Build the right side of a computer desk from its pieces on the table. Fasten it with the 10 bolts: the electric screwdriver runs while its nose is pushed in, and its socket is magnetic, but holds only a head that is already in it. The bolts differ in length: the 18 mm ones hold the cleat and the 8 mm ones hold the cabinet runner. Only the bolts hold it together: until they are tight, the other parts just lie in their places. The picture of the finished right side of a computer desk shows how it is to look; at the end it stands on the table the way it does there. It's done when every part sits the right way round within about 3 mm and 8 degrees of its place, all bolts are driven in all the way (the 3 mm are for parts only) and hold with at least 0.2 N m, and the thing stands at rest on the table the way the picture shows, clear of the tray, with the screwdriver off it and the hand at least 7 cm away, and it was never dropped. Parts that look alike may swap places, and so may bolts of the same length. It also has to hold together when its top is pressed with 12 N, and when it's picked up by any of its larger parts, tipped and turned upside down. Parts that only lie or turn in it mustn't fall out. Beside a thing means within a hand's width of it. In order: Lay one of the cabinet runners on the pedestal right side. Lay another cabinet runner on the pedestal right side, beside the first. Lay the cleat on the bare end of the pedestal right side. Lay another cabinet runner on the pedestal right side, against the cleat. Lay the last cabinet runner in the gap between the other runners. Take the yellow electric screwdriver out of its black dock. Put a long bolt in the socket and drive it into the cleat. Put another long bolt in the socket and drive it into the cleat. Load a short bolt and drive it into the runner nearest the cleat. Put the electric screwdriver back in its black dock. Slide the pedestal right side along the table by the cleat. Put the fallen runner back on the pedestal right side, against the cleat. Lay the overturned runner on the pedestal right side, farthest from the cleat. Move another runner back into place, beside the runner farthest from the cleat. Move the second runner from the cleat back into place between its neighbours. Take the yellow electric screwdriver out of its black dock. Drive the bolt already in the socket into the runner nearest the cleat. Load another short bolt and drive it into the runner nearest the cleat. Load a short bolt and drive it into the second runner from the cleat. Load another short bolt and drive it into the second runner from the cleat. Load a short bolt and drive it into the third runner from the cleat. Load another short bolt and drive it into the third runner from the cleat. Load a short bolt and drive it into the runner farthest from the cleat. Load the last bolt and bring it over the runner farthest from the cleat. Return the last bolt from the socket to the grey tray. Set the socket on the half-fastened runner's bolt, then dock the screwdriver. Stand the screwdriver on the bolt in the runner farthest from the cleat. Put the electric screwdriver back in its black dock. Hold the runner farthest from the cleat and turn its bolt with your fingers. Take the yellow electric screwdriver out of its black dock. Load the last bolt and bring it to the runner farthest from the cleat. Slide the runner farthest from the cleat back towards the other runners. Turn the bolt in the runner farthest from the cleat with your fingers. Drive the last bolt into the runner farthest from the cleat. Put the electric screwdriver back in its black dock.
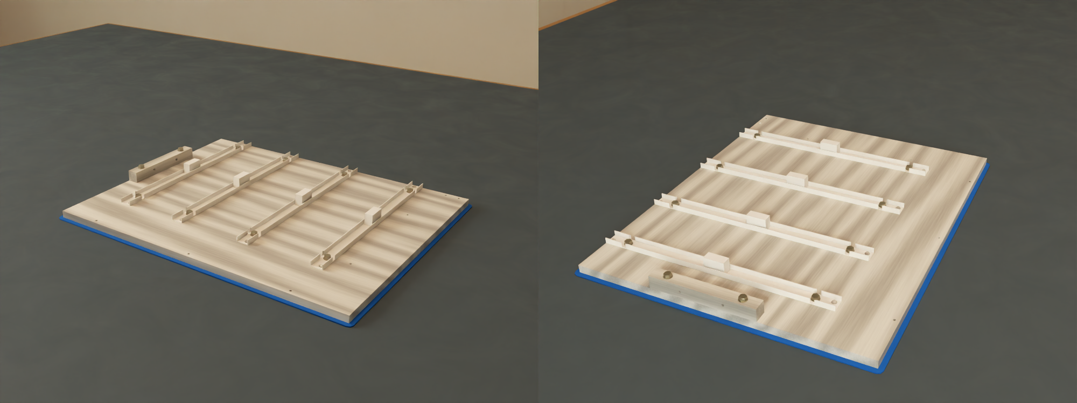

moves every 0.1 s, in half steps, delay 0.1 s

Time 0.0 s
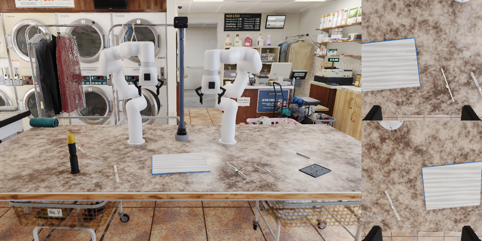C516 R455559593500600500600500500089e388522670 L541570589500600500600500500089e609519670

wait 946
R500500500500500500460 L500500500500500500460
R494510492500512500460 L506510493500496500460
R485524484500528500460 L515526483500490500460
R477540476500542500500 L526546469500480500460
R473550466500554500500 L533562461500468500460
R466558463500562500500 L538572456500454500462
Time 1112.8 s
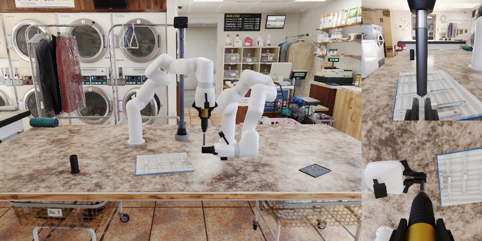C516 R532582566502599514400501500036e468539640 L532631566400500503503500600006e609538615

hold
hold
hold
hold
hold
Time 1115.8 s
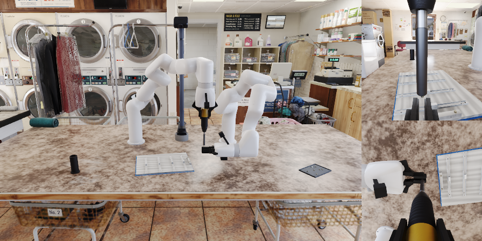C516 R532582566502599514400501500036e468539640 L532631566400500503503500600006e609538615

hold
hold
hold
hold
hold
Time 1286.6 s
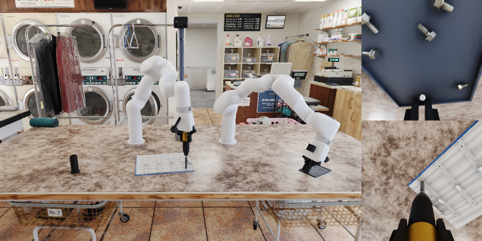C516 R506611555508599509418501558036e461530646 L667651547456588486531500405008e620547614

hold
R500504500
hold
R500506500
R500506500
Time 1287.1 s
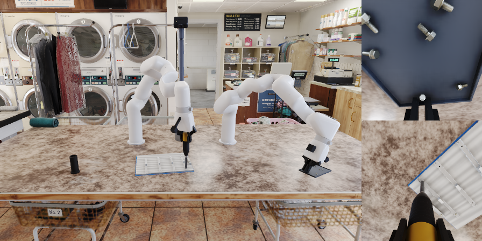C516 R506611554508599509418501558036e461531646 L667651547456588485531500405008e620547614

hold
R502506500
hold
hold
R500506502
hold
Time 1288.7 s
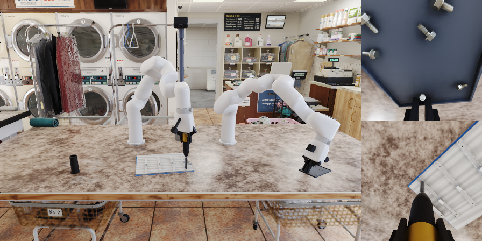C516 R507612554508599510418501558036e462531646 L667651547456588485531500405008e620547614

hold
L500502500500500500495
R500508500
hold
hold
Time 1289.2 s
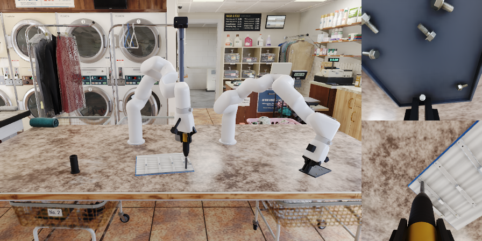C516 R506612554508599510418501558036e462531646 L667651547456588486531500405003e620547614

hold
hold
hold
hold
hold
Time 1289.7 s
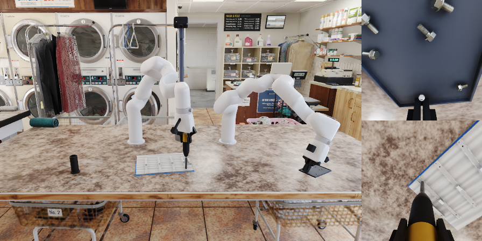C516 R507612554508599510418501558036e462531646 L667651547456588485531500405002e620547614

hold
hold
hold
hold
hold
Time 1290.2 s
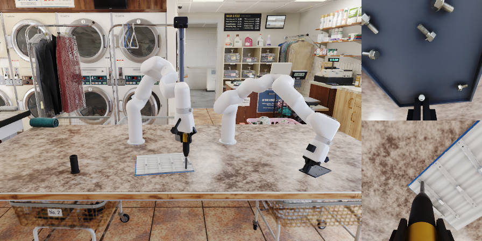C516 R507612554508599510418501558036e462531646 L667651547456588485531500405002e620547614

hold
hold
hold
hold
hold
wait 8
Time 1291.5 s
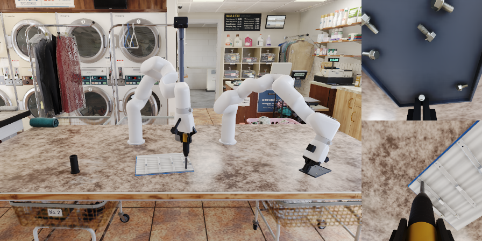C516 R507612554508599510418501558036e462531646 L667651547456588485531500405002e620547614

hold
hold
hold
hold
hold
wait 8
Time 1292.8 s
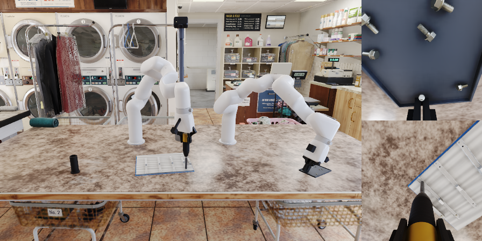C516 R507612554508599510418501558036e462531646 L667651547456588485531500405002e620547614

hold
hold
hold
hold
hold
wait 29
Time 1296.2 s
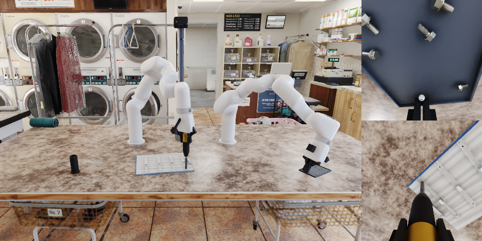C516 R507612554508599510418501558036e462531646 L667651547456588485531500405002e620547614

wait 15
R500504502 L498498500
R500494500 L498480501
R500480500 L491464502496504499500
R500466500 L474458504491518496500
R499448498500498498500 L446474509485532494500
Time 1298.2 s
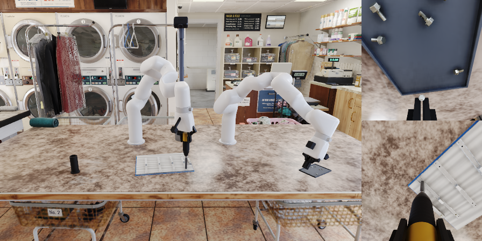C516 R506611555508599509418501558036e461530646 L666646547456588484528497404002e618544615

R497454497504490491500 L425480512480544491500
R496470501507480481500 L416476516474552487500
R497478503508476477500 L409476516474556487500
R498480501508476475500 L402480519474558487500
R496482501506476475500 L407482518474558487500
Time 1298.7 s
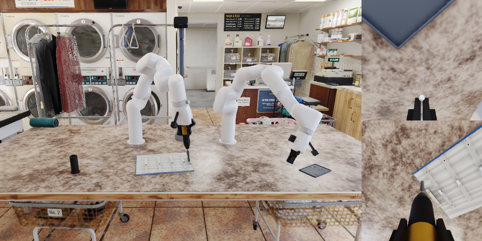C516 R506602555519597516411510545036e456527644 L644640551458589485481476405002e607530624

R496482501504478474500 L407482518474558487500
R496482501505478472500 L404482519474558487500
R496482501505478472500 L402482519474558487500
R494482500503478472500 L407486518476558488500
R496484501503478472500 L407488518476558488500
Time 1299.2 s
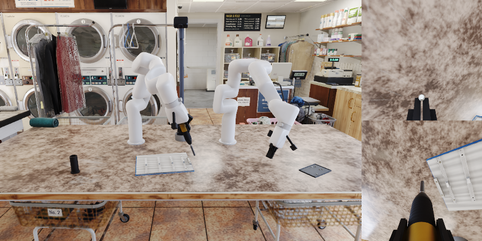C516 R505597555538589526409532526036e450526640 L618635556461591486432461438002e596520638

R496484501503480472500 L405488517476558488500
R496482501501480471500 L407490518476558488500
R498486501501484473500 L409490516476558488500
R500492502500486477500 L403492517476562488500
R505506505 L405494517476560488500
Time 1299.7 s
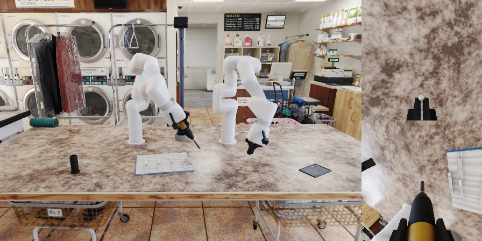C516 R504593556555576536417555509036e446526635 L589632561464592486407464500002e586516653

R511516507501498496500e510504501 L405496517478560488500
L409496516478558488500
R500502502 L416498516480554489500
R498496500 L430500515484544492500
L439498512485538492500
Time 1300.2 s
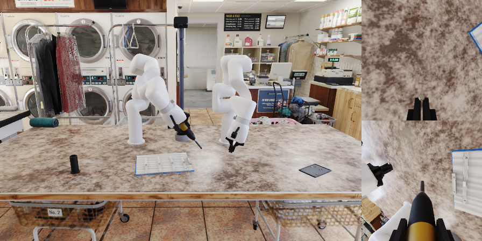C516 R505596557555575537418557509036e447527635 L568631565467593486416477550002e583515659

L444498511487536493500
L441498512487536493500
L428502515485546492500
L417502512482552489500
L419502509484546490500
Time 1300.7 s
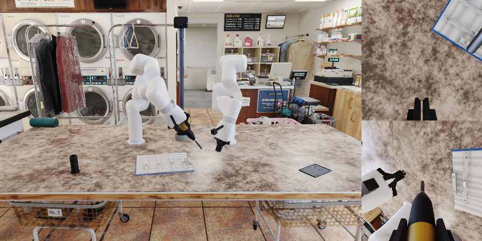C516 R505596557555575537418556509036e447527635 L550631569468594486441492580002e581515662

L436500500489530495500
L450500494494516499500
L467500492
L485500494
hold
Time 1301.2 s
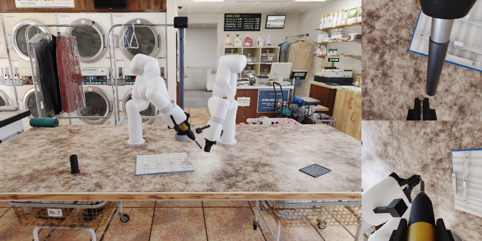C516 R505596557555575537418556509036e447527635 L536631568470594486458500591002e579515658

L500500500500500500500
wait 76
R500500498
R504502493
R504504491
R506504491
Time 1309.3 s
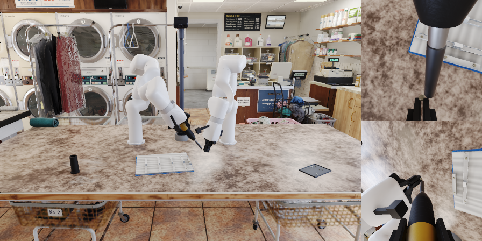C516 R506596556555575537418556509036e448527634 L536631568470594486458500591002e579515658

R506504493
R504504499 L500498500
R502504500
R504502501
hold
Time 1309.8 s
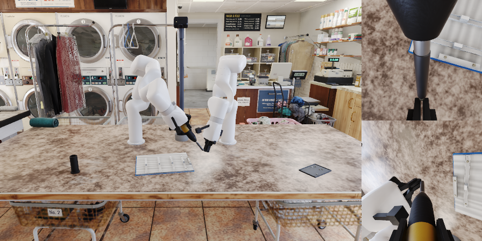C516 R507598555555575537418557509036e449528633 L536631568470594486458500591002e579515658

R505500503
R507498504
R509498504
R507500504504506501500
R505502503512516503500
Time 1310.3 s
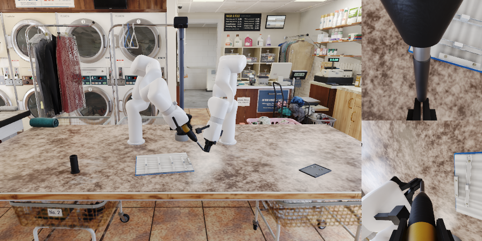C516 R508598555555575537418556509036e449528633 L536631568470594486458500591002e579515658

R503502503519526505500
R504502501523530508500
R504500501523530508500 L499496498
R503500503521530507500
R501500502521530507500
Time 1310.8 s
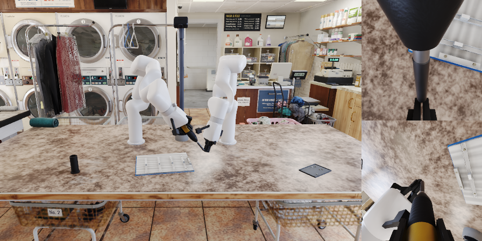C516 R508598555558573536420545538036e449528634 L536631568470594486458500591002e579515658

R502498500521530507500
R502500500523530508500
R501500502521530507500e504498507
R503500503521530507500
R504498501521530507500
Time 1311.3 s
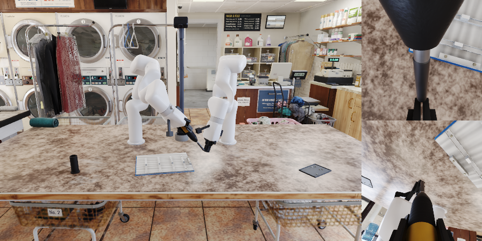C516 R508598555561572533430530565036e449527636 L536631568470594486458500591002e579515658

R502498500523530508500
R501498502521530507500
R501500502521528507500
R504500501521528507500
R502500500517524506500
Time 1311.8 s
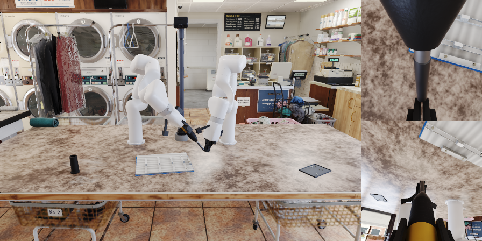C516 R508598555563572530449510586036e448526638 L536631568470594486458500591002e579515658

R500498500510512502500
L498498500
R500498500
hold
hold
